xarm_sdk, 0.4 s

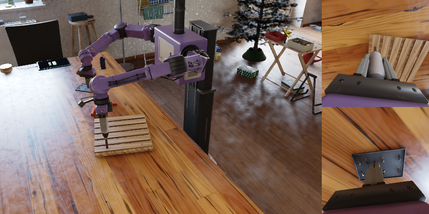R 517 -365 27, 0 0 -100, 79 -61 0, 2. L 608 323 163, 0 0 -100, -32 -95 0, 37. Base. Camera 883 1519 987, -37 -77 -52, -90 43 0
right.set_servo_cartesian([516.7, -364.7, 26.9, 179.8, -0.2, 52.4])
right.set_gripper_position(17)
left.set_servo_cartesian([607.6, 322.6, 163.3, 179.8, -0.3, -18.8])
left.set_gripper_position(331)
base.move(0.0, 0.0, 0.0)

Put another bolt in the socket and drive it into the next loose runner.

right.set_servo_cartesian([517.2, -364.4, 26.6, 179.8, -0.1, 52.4])
right.set_gripper_position(0)
left.set_servo_cartesian([607.9, 323.5, 159.1, 179.9, 0.2, -18.9])
left.set_gripper_position(246)
